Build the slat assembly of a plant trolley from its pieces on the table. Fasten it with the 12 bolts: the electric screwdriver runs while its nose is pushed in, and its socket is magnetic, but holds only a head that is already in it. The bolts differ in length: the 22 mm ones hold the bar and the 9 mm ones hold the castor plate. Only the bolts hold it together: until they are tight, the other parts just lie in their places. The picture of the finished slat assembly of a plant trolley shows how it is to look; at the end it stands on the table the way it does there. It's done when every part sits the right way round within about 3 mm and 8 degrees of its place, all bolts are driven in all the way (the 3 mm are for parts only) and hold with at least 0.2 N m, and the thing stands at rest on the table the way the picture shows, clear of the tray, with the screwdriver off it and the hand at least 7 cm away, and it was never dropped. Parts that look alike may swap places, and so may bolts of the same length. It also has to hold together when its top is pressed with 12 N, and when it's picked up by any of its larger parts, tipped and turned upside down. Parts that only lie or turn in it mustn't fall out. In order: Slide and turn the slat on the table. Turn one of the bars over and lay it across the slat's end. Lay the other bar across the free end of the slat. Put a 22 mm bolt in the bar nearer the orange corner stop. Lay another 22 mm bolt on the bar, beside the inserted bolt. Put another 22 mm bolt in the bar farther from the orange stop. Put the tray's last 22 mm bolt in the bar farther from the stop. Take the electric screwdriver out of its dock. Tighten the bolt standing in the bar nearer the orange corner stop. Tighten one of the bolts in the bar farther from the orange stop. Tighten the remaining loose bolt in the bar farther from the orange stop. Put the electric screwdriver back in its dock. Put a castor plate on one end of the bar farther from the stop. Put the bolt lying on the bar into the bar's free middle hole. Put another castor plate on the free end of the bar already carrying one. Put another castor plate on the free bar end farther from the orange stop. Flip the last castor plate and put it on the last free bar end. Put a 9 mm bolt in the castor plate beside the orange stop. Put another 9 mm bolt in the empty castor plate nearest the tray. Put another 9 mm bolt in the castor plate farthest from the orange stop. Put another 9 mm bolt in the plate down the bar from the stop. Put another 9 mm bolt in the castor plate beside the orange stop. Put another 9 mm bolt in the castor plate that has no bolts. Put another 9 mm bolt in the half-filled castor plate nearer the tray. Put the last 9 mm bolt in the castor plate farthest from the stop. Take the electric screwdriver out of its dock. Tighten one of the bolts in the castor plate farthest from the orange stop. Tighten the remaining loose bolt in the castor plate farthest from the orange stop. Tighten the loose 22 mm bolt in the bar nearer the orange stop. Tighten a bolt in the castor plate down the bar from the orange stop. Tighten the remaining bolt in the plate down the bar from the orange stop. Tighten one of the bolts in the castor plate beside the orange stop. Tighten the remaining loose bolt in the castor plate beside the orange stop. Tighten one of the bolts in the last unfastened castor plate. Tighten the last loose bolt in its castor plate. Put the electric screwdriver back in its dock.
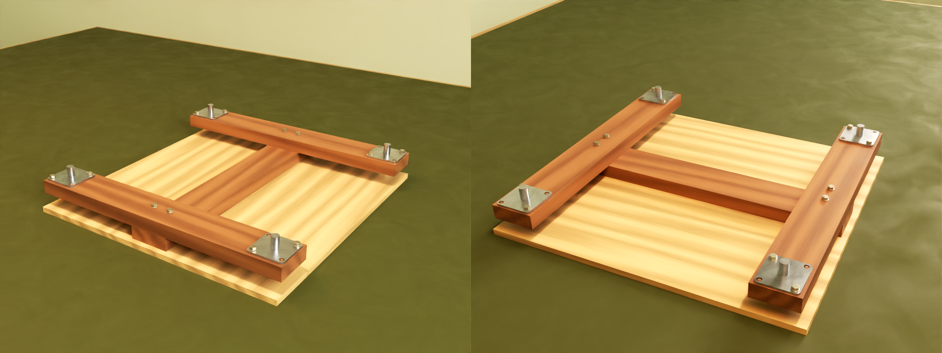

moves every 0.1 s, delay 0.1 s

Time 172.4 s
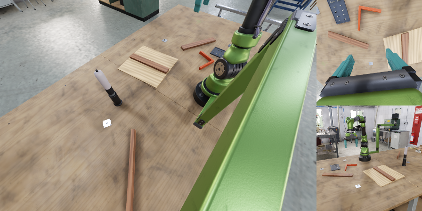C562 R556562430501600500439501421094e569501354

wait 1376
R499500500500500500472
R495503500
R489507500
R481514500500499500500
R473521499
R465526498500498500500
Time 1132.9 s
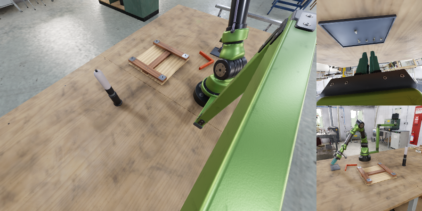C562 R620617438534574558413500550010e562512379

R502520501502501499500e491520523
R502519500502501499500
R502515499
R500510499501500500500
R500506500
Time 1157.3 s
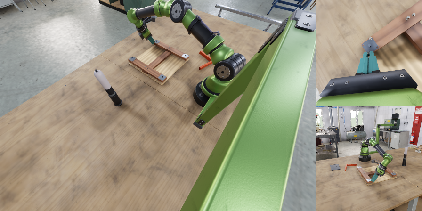C562 R490622453545584529542508410006e524552392

hold
hold
hold
hold
hold
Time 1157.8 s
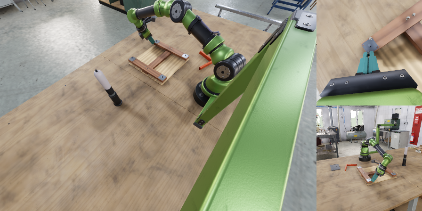C562 R490622453545584529542508410006e524552392

hold
hold
hold
hold
hold
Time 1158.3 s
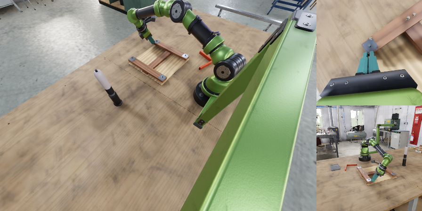C562 R490622453545584529542508410006e524552392

hold
hold
hold
hold
hold
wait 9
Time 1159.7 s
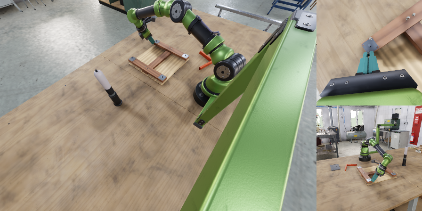C562 R490622453545584529542508410006e524552392

hold
hold
R500501500
R500501500500500500515
R500501500500500500504
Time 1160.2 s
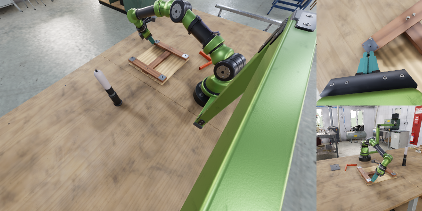C562 R490622453545584529542508410006e524552392

R500499500
R501495500500499500500
R506489502498496499500
R514485505496492498500
R524484508493487497500
